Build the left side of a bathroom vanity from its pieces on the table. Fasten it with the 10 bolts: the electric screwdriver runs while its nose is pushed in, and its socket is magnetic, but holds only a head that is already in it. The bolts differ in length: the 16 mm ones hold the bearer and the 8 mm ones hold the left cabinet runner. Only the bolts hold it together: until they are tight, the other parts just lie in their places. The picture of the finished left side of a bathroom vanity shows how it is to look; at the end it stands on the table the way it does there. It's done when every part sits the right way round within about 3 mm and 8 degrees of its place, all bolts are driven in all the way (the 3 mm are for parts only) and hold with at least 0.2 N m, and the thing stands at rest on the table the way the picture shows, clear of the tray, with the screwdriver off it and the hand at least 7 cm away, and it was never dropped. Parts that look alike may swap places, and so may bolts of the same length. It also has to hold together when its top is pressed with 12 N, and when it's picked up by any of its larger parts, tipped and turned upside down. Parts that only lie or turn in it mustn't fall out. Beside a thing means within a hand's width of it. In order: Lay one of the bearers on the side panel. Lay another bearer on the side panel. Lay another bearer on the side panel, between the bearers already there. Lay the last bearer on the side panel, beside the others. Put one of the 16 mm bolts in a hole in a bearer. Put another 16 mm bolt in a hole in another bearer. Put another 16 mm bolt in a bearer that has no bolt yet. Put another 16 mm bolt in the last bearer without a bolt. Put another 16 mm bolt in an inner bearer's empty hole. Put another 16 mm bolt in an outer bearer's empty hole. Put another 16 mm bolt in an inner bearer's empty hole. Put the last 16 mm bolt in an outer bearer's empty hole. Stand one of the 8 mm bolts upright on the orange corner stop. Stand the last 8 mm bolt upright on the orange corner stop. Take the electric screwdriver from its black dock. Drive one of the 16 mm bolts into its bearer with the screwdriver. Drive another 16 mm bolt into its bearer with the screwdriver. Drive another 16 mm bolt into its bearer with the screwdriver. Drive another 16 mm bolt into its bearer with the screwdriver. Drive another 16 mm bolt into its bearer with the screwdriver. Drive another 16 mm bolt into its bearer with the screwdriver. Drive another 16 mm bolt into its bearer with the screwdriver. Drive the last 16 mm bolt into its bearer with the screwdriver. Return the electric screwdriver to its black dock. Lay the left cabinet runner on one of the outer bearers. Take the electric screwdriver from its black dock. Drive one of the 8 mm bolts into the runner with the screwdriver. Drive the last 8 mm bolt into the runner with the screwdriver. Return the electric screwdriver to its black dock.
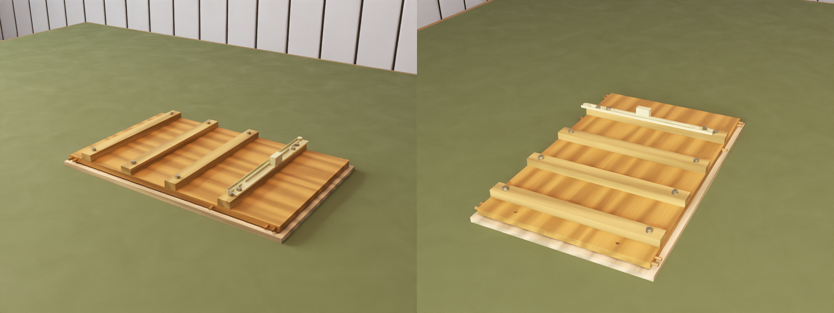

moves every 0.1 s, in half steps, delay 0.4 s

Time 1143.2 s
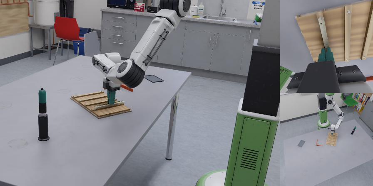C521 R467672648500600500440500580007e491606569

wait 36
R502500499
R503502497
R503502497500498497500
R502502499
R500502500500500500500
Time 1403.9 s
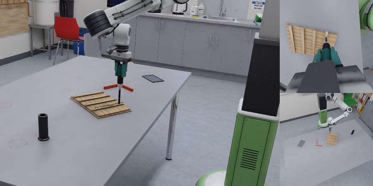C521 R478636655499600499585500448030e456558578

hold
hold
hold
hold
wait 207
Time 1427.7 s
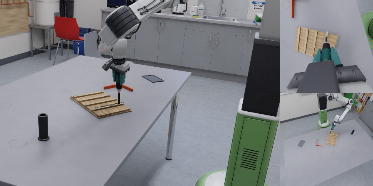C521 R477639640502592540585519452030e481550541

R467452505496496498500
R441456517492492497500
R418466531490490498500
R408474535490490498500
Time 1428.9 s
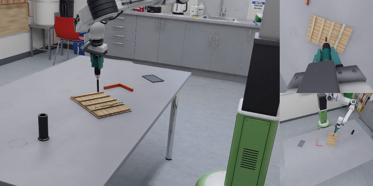C521 R443623651501597526592509462030e458539562

R420476469487474498500
R431476454489474496500
R445476437490472498500e507496483
R456476425493472498500
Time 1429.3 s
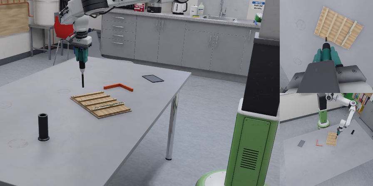C521 R423617655500599517596504473030e451534573

R469480416494472500500e521506458
R475482410494474500500e527512452
R482488407496474498500
R487488406496474498500
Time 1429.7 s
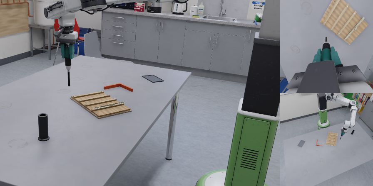C521 R409612644500600509600500493030e452533570

R491488404496476498500
R494486402496476498500e537510452
R498488403497476500500
R501492406497476500500
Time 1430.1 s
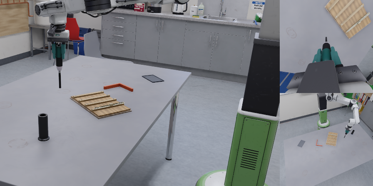C521 R404609625500600506599499512030e458534560

R500492405497478500500
R501492401497476497500e535488464
R503490400499476498500e538498464
R501486401497476500500e541510467
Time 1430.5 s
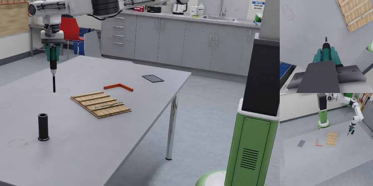C521 R402607604500600503595499530030e467535549

R501490401497478500500
R501490404497478500500
R502500408497478500500
R501508422497480500500
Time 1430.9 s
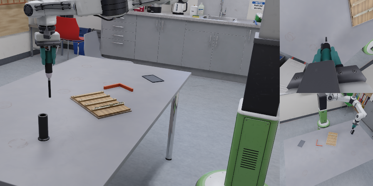C521 R402606583500600502589499546030e475536542

R499532453497488500500
R500556484498496501500e500524506
R501572502
R504576505
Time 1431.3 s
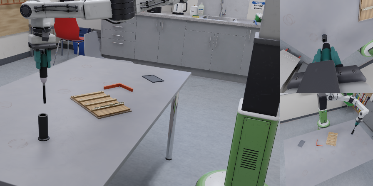C521 R402605562501600500580499560030e481537537

R505574506
R505572506
R503560503e495528512
R499546498
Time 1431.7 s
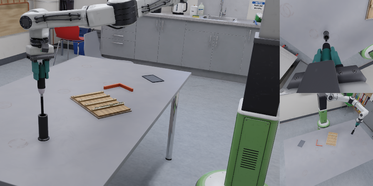C521 R402618559500600500578500563030e481544539

R498528494
R499516496
hold
R500500500
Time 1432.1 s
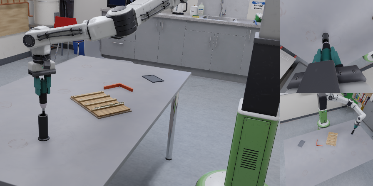C521 R403633560500600499578500563030e480551542

hold
hold
hold
hold
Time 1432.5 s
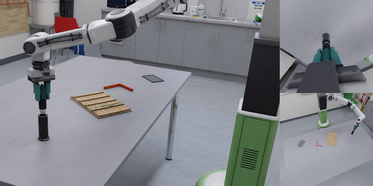C521 R403636559500600499578500563030e480552543

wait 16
R500500500
R502502499
R502506499
R500508500
R500508500
R500506500
R502506499
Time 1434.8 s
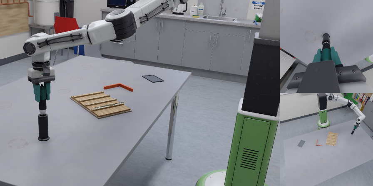C521 R403637559500600499578500563030e480553543

R500506500
R502504499
hold
R502500499
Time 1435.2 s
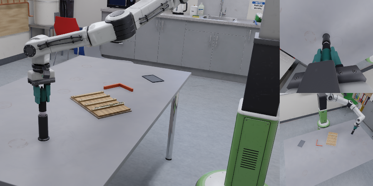C521 R403639558500600499578500563030e480554544

hold
hold
hold
hold
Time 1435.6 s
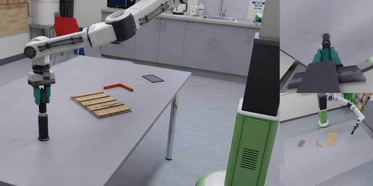C521 R403640558500600500578500563030e480555544

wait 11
R500500500499500498526
hold
hold
R502498499
hold
hold
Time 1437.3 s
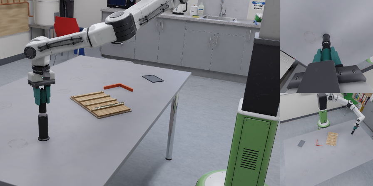C521 R403640558500600500578500563033e479555545

hold
hold
hold
hold
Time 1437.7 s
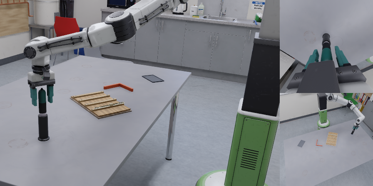C521 R403640558500600499578500563056e479555545

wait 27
R500494500
R500486500
R501468502
R504450502
R503430500e507458478
R502414499
R500414497
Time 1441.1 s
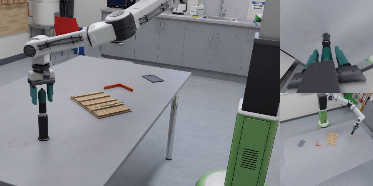C521 R403637558500600499578500563056e480553543

R499426498
R497446500
R500466500
R500482500
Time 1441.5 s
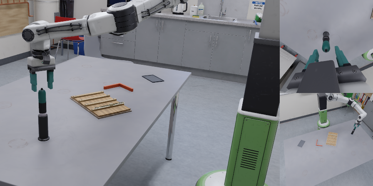C521 R403619558500600499578500563056e481544539

hold
hold
hold
hold
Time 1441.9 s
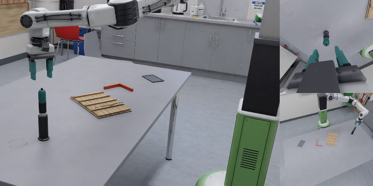C521 R403612558500600499578500563056e482540538

hold
hold
hold
hold
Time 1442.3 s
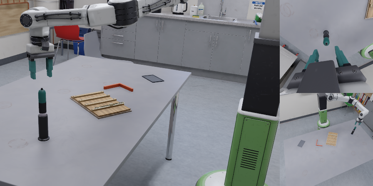C521 R403612558500600499578500563056e481540538

hold
hold
hold
hold
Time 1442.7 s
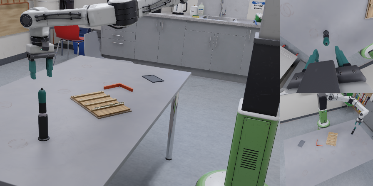C521 R403612558501600499578500563056e481540538

done
